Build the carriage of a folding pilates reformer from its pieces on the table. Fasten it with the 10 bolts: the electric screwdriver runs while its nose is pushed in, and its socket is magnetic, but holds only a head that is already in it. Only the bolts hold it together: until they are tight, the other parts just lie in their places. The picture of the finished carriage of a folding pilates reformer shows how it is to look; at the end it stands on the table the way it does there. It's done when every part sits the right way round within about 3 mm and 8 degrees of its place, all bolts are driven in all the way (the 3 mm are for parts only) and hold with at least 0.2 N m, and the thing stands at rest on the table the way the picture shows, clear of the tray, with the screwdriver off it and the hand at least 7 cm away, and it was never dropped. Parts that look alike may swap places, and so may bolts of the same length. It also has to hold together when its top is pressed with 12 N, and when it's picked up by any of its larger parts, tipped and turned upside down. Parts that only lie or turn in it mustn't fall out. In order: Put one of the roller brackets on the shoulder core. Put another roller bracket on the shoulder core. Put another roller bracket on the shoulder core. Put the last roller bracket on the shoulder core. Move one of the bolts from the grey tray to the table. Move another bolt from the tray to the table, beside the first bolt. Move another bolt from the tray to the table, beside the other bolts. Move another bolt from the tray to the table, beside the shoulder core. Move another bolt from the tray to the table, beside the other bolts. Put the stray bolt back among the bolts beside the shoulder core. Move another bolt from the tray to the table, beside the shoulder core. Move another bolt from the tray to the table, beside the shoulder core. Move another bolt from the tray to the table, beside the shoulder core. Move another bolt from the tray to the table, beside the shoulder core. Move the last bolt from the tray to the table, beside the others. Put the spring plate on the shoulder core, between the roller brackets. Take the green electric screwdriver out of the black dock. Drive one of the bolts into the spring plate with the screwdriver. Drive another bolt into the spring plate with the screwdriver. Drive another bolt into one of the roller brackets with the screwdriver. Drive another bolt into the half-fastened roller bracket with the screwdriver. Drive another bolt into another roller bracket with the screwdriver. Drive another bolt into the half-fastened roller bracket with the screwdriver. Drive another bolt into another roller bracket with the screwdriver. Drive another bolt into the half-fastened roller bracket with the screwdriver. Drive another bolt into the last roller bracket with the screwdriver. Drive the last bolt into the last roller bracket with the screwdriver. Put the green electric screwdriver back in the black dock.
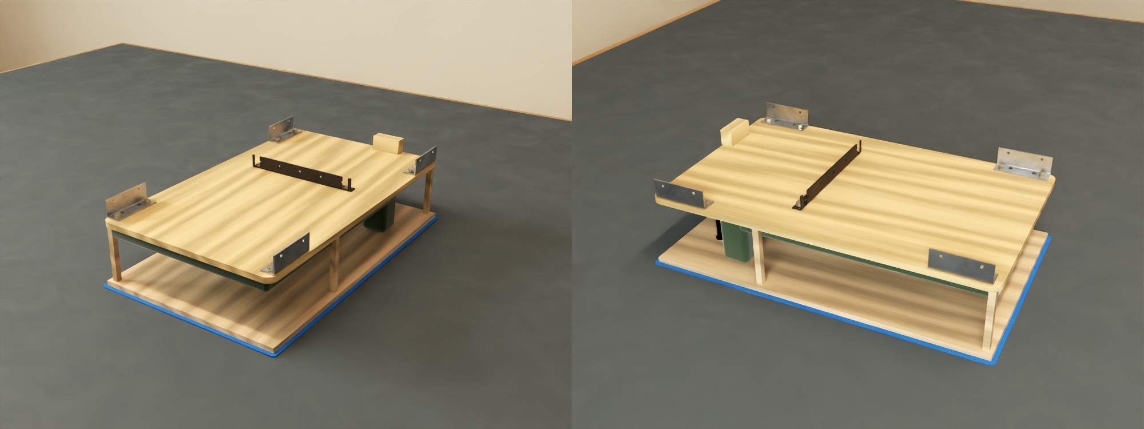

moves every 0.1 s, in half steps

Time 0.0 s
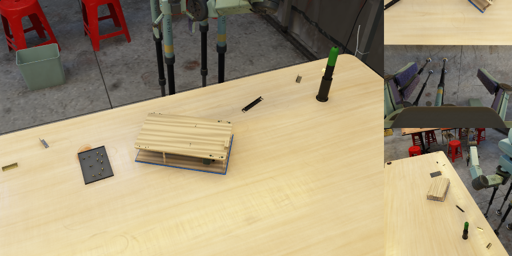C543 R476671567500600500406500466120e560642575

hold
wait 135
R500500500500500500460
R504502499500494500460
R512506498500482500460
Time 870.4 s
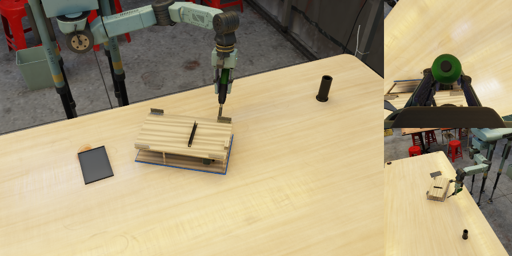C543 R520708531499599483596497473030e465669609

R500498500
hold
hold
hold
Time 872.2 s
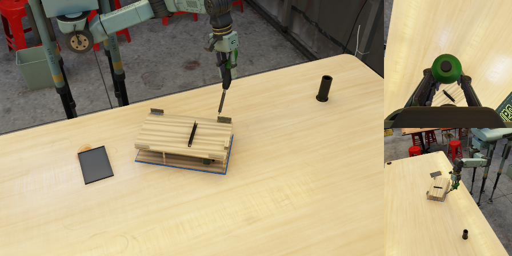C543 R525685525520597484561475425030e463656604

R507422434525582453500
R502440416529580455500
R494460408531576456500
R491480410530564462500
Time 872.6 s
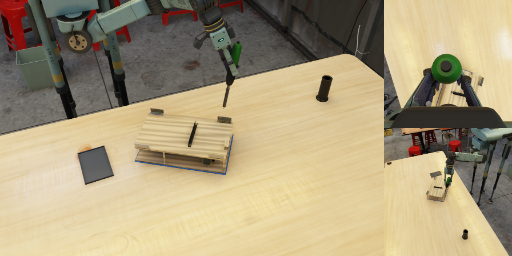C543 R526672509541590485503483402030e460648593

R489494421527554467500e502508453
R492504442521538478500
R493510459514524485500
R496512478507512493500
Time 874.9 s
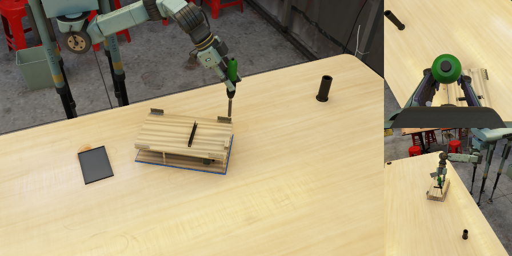C543 R524675495553584485470502405030e461650585

R500502498
R500504498
R498508498500500498500e506510501
R498510498
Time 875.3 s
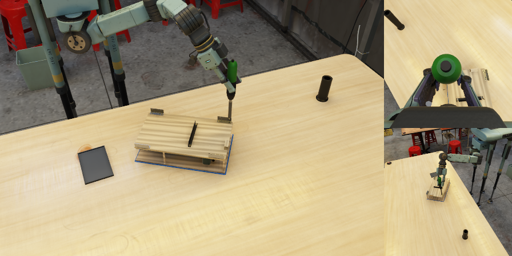C543 R524676495553583485470502405030e461651585

R498512498
R498510500
R498508500
R500506502
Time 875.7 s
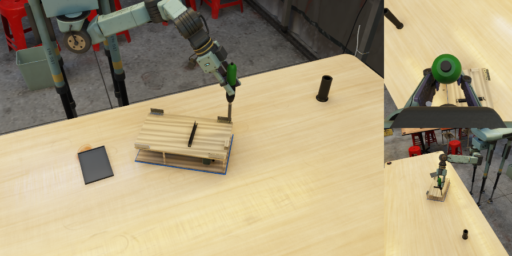C543 R523679494554583485470502405030e462653586

R500504502
R500502502
hold
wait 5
R500498502
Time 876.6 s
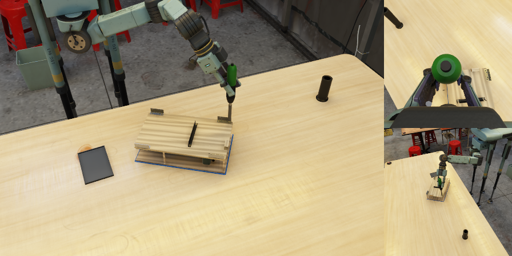C543 R524680495554583485470502405030e462653586

R498500502
R499500504
R498502502
R498504502
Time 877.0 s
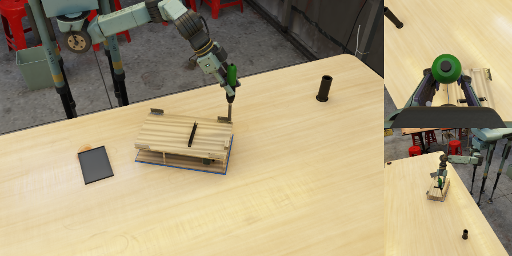C543 R524680495554583485470502405030e462654587

R498506500
R500506500
R500504500
R500504500
R500498500
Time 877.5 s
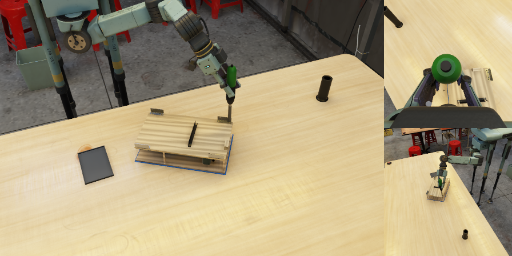C543 R524681495554583485470502405030e463654587

R500498500
hold
hold
hold
hold
hold
hold
hold
hold
R500500500
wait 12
R500502498
hold
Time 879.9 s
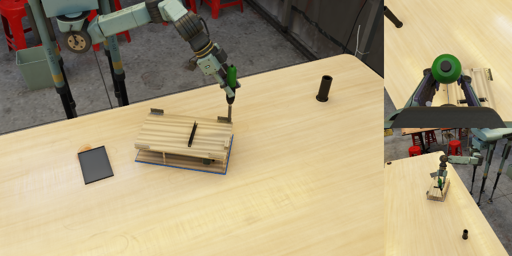C543 R524681495554583485470502405030e463654587

R500500498
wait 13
R500500500
R500502498
R500506498
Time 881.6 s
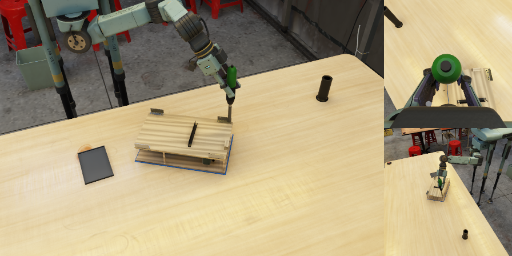C543 R524681495554583485470502405030e463654587

R500508500
R502512500
R502512502
hold
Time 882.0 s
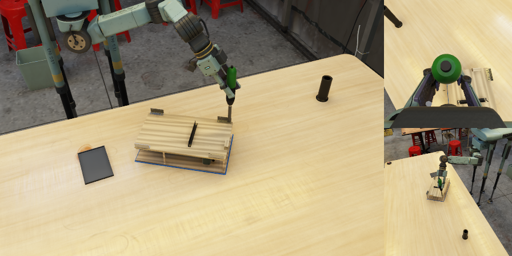C543 R524682495554583485470502405030e463654587

R502512502
R502512500
hold
hold
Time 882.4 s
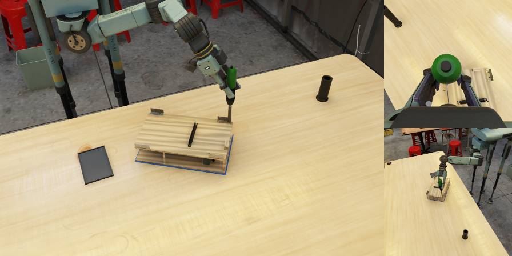C543 R523682495554583485470502405030e463655587

hold
hold
hold
hold
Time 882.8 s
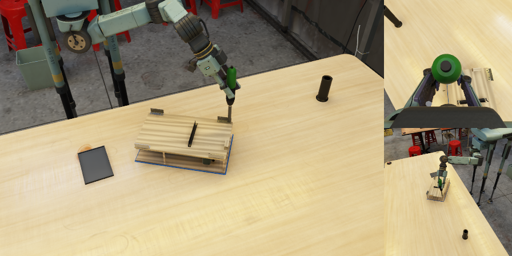C543 R523682495554583485470502405030e463655587

R502512500
hold
hold
R502510498
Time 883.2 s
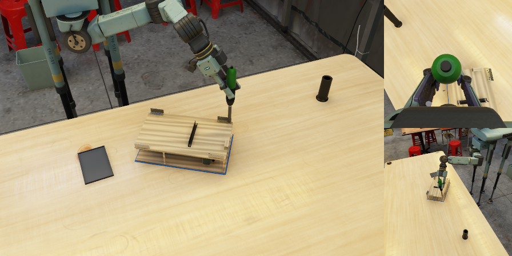C543 R523682495554583485470502405030e463655587

hold
hold
hold
R502510498
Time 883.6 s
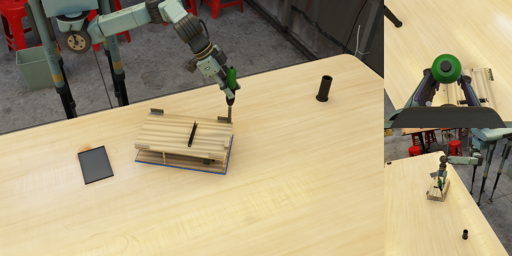C543 R523682495554583485470502405030e463655587

hold
R502512498
hold
hold
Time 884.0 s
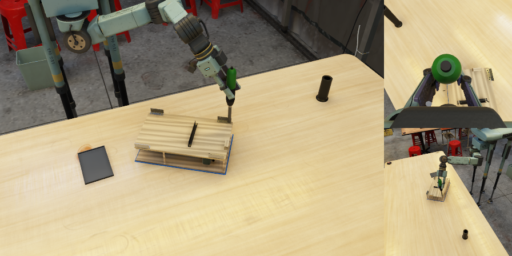C543 R523683495554583485470502405030e463655587

hold
hold
R502510500
hold
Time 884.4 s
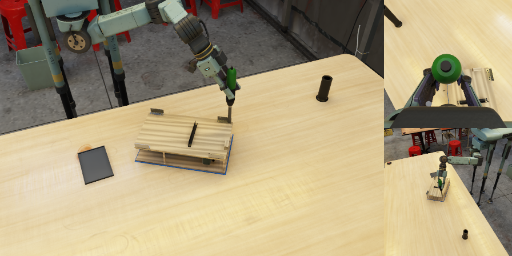C543 R523683495554583485470502405030e463655587

hold
R502510500
hold
hold
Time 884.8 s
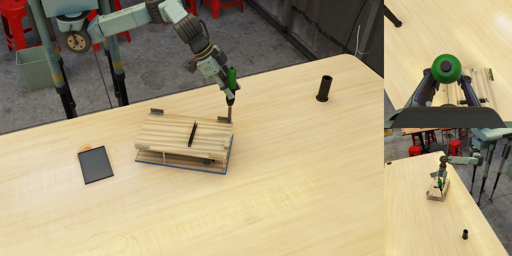C543 R524683495554583485470502405030e463655587

R502510500
R502512500
hold
hold
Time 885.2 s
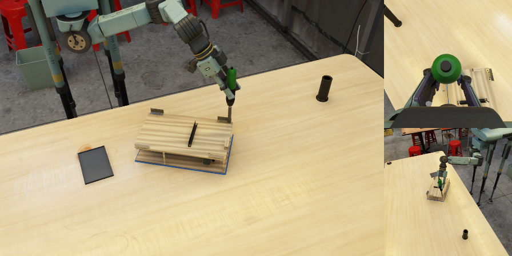C543 R524683495554583485471502404030e463655587

hold
hold
hold
hold
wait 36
